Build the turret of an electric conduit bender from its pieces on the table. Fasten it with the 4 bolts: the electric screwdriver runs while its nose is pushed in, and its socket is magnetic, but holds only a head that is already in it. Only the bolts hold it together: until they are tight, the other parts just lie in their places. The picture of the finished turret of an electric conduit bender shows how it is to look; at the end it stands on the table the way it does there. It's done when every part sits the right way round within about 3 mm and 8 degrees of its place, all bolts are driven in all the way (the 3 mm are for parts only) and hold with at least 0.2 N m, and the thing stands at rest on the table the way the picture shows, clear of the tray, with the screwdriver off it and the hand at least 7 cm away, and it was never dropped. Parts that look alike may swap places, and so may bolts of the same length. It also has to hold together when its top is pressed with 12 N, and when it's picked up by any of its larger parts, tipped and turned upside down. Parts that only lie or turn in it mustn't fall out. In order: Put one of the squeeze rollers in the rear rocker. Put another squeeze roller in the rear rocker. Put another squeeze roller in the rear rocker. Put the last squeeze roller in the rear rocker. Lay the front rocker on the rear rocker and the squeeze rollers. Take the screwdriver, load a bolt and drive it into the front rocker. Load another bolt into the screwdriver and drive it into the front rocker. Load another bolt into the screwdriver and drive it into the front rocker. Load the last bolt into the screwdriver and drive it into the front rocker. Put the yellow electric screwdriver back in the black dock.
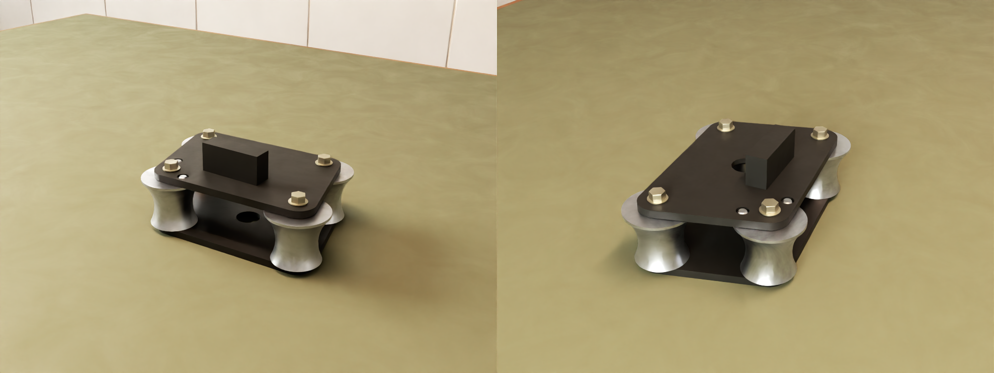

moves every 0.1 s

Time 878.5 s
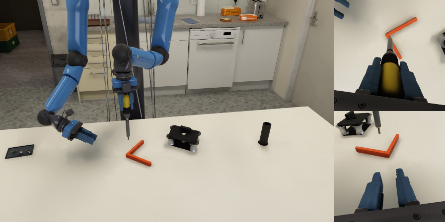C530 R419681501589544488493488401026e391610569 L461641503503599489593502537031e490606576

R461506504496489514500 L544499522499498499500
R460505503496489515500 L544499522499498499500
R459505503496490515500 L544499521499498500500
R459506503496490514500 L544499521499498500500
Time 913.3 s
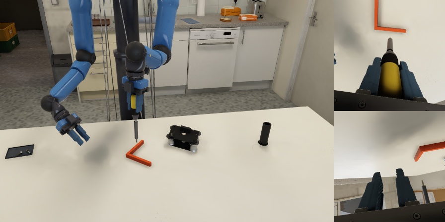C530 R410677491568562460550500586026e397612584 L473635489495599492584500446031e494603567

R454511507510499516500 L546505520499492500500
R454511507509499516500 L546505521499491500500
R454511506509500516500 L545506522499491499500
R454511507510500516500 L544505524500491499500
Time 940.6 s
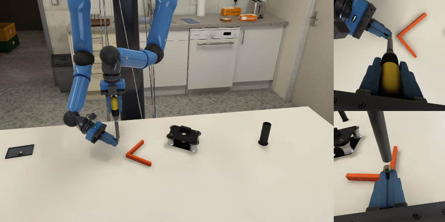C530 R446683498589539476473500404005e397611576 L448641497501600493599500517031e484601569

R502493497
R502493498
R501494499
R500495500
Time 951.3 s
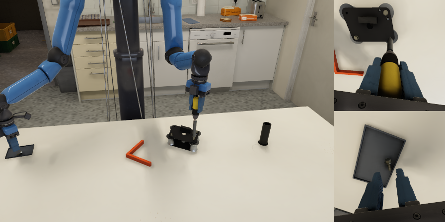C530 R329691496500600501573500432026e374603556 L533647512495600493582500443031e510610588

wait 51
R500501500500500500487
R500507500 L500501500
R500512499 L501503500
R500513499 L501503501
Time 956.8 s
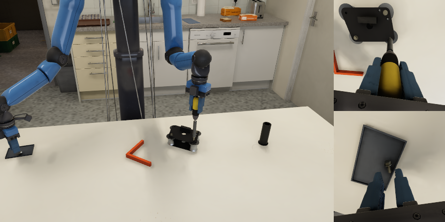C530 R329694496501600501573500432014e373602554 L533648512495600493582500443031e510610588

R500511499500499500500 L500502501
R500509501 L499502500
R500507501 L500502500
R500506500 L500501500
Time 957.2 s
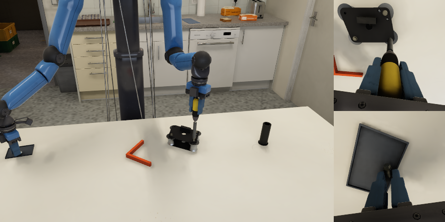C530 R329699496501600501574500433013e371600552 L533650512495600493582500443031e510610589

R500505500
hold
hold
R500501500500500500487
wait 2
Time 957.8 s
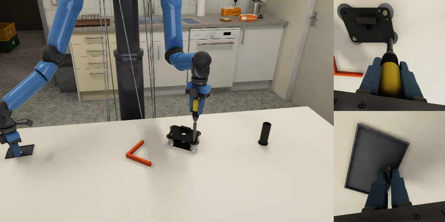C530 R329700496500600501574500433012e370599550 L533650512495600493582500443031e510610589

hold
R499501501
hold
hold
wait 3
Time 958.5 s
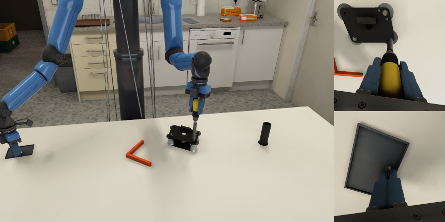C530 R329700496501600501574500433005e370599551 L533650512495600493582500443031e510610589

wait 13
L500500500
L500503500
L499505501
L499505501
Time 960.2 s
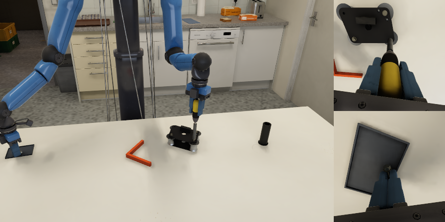C530 R329700496501600501574500433005e370599551 L533651512495600493582500443031e510610589

L500505500
L500506500
L499507500
hold
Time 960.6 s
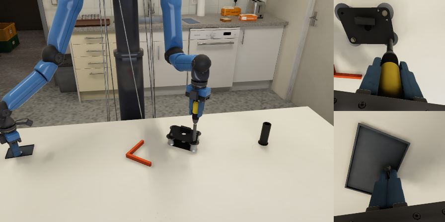C530 R329700496501600500574500433005e370599551 L533653512495600493582500443031e510610589

hold
L500504500
L500505500
hold
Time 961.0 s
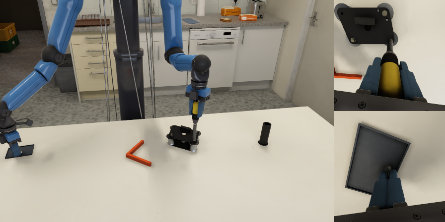C530 R329700496500600501574500433005e370599551 L533653512495600493582500443031e510610589

L500506500
hold
hold
hold
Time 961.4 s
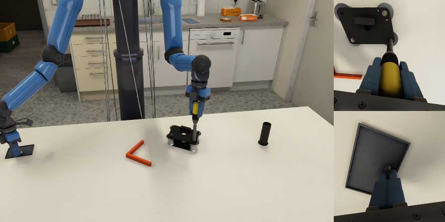C530 R329700496501600500574500433005e370599551 L534654512495600493582500443031e510610589

hold
L499506500
hold
hold
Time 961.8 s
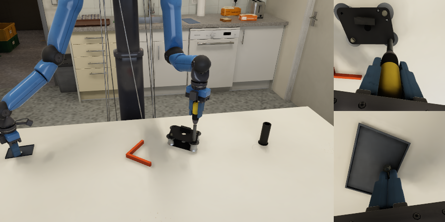C530 R329700496501600500574500433005e370599551 L533654512495600493582500443031e509610589

L500506500
hold
hold
hold
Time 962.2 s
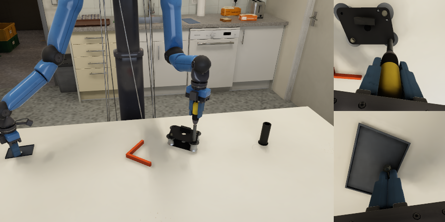C530 R329700496501600500574500433005e370599551 L533654512495600493582500443031e510610589

L500506500
hold
hold
hold
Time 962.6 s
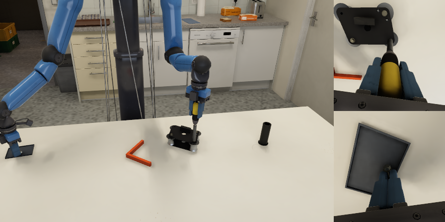C530 R329700496501600500574500433005e370599551 L533654512495600493582500443031e510610589

L500506500
hold
hold
hold
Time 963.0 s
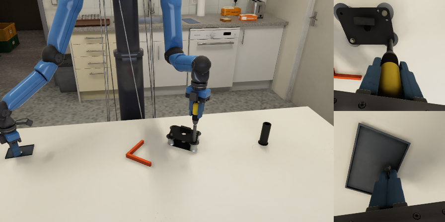C530 R329700496501600500574500433005e370599551 L534654512495600493582500443031e510610589

L499506500
hold
L500506501
hold
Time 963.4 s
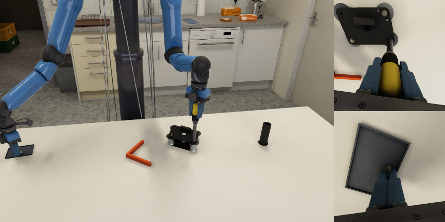C530 R329700496501600500574500433005e370599551 L533655512495600493582500443031e509610589

L500506500
hold
L500506500
hold
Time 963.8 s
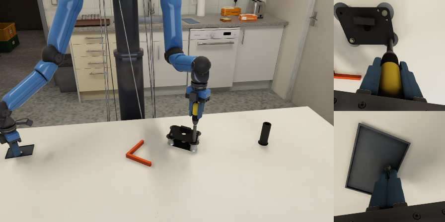C530 R329700496501600500574500433005e370599551 L533655511495600493583500444030e509610589

L500506501
hold
hold
hold
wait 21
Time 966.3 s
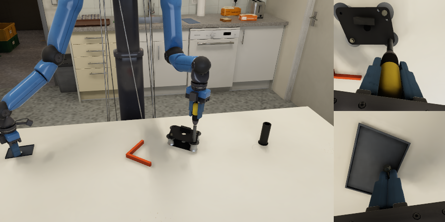C530 R329700496501600500574500433005e370599551 L533655512495600493582500443030e509610590

hold
hold
hold
hold
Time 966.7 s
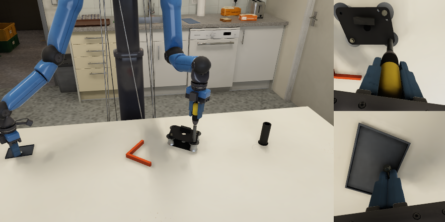C530 R329700496501600500574500433005e370599551 L533655512495600493582500443030e509610590

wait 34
R501499500 L500504501
R500491500 L500495500
R503482499500501499500 L498485500501501500500
R515478501501504496500 L489476499501502500500
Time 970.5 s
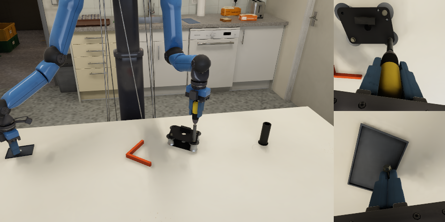C530 R330696496501600501573500432005e372601553 L533652511495600493582500443030e509610589

R527478502502507492500 L478472497500504500500
R536486502503509489500 L465482495500507500500
R543495502503510487500 L454493493500510500500
R546499502504511486500 L450497492500511500500
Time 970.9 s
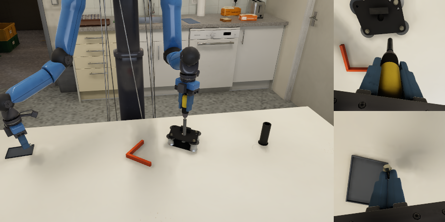C530 R345689497516599504564493423005e378604558 L519644509495600494576500435030e507610587

R546499501504511485500 L450497492500510501500
R546499501504511485500 L451497493500510501500
R546499502504511486500 L451497493500511501500
R546498502503511486500 L450496493500511500500
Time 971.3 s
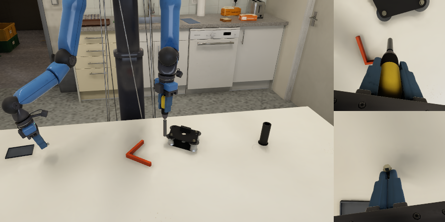C530 R365689498537593506547486413005e381606559 L496643505494600496564500423030e503609584

R546498502503512486500 L450496493500510500500
R546498501504512486500 L449496492500510501500
R546497500504511485500 L448496492500510501500
R546497501503511485500 L448497491500510500500
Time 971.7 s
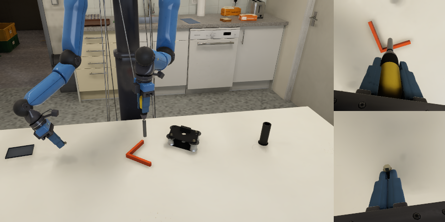C530 R386688499556583503528484405005e386607563 L474642501494600497551501414030e496607577

R546497501503511486500 L450497491500511500500
R545497501503512486500 L453497492500510501500
R545496501503512486500 L457497494500509501500
R544496501504511486500 L468498496500507500500
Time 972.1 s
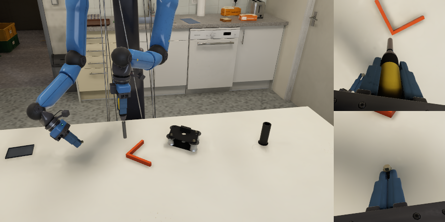C530 R406686499572569496508485401005e390609568 L453641497493600498538501407030e488603569

R544496500504511486500 L479498497499504500500
R544496500503512486500 L491498498
R543497501503512486500
R543496500503511486500 L501499500
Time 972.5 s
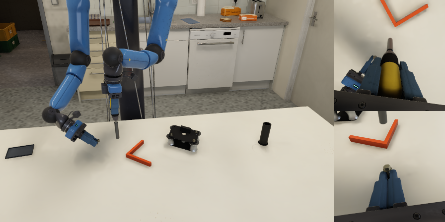C530 R425685500583554486489492401005e394610573 L447641496493600498534500406030e485601567

R542496499503511486500
R539497498503510488500
R535498497502507492500
R527499496501504496500
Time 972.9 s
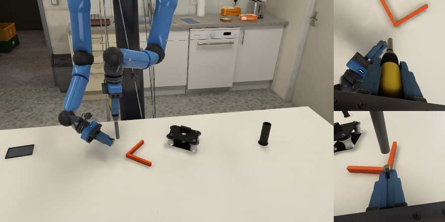C530 R442683499588540477475499403005e396611576 L447641496493600498534500406030e485601567

R518499496
R509499497
hold
hold
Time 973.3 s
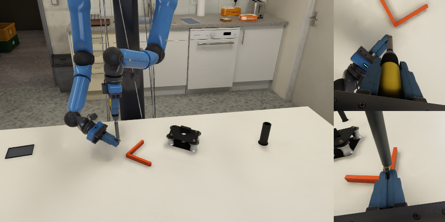C530 R447683498589539476473500404005e397611575 L447641496493600498534500406030e485601567

hold
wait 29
R500499500
R499496500
R498494499
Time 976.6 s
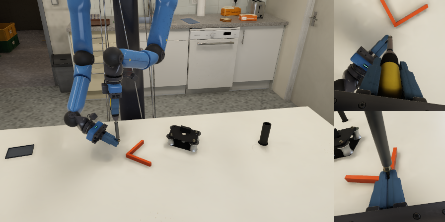C530 R447682498589539475473500404005e397611576 L447641496493600498534500406030e485601567

R498495499
R499496500
R500496500
R500496500
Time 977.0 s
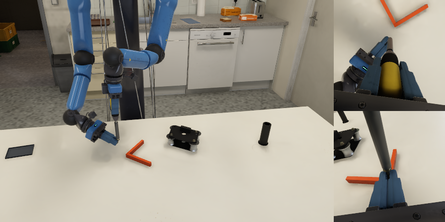C530 R447681497589539475473500404005e397611577 L447641496493600498534500406030e485601567

R499498501 L500499501500496500500
R499498501500500499500 L501499500500492500500
R500499500500500496500 L501500500500488500500
R501499500499500493500 L501500500500484500500
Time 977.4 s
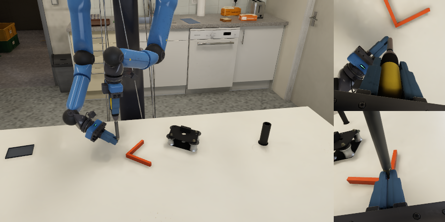C530 R446680497590537476473501404005e397611576 L447641496493600498545501411030e485601567

R501499500498500493500 L501500501500483500500
R501498500498500494500 L501500500500483499500
R500498500499500496500 L501500500500482499500
L501500500500482499500
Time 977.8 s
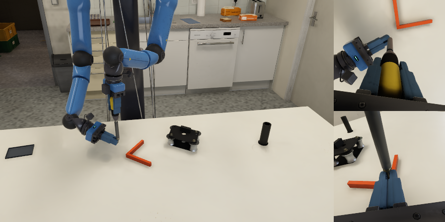C530 R447680497592529475474501404005e397610572 L447641496494600496567501426030e485602568

L501501501499483499500
L501501501499483499500
L501501500500482499500
L501501500500482499500
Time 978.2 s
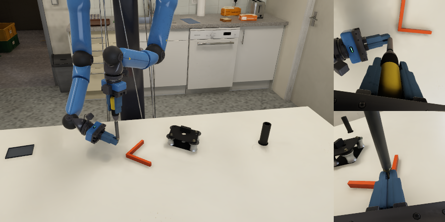C530 R447680497592529475474501404005e397610572 L447641497495600494585501447030e485602569

L501501500500483499500
L501500500500483499500
L501500500500482499500
L500500501500482499500
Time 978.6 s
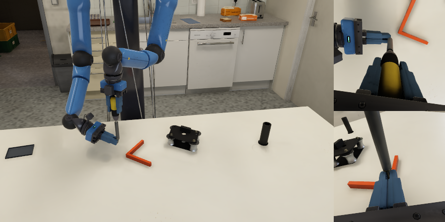C530 R447680497593529475474501404005e397610572 L448641497497600493596501472030e485602569

L501499501500483499500
L501499500500483499500
L501499500500483499500
L501499500500485499500
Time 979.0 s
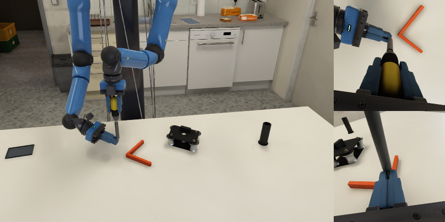C530 R447680497593529475474501404005e397610572 L448641497500600492600500499030e484602569

L501499500500488499500
R500500500 L501499500500493499500
R501500500499500497500 L500499501500503499500
R501499500498500494500 L500499501500509499500
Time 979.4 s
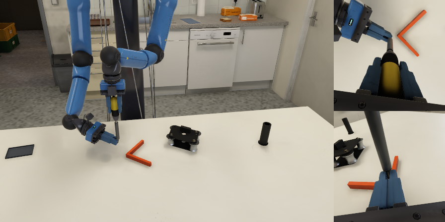C530 R447680497593526475474501404005e396610571 L448641497501600492600500507030e484602569

R501499499498500494500 L500499500500507500500
R501499499499500495500
R500499500499500497500
R500500501500500499500 L500498501
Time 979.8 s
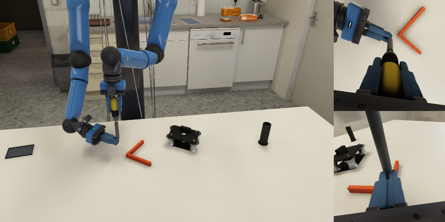C530 R447680497595519474474501404005e396609566 L448641497500600492600500501030e484602569

L500498501500500499500
hold
hold
hold
L501498500
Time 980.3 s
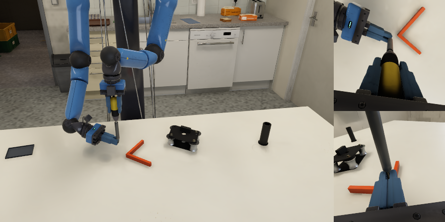C530 R447680497595519474474501404005e396609565 L447641497500600492600500501030e484602569

hold
hold
hold
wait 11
R500500500500500500515
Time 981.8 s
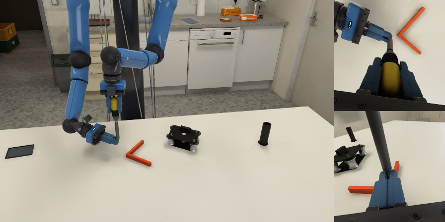C530 R448680497595519474474501404005e396609565 L448641497500600492600500501030e484602569

hold
hold
hold
hold
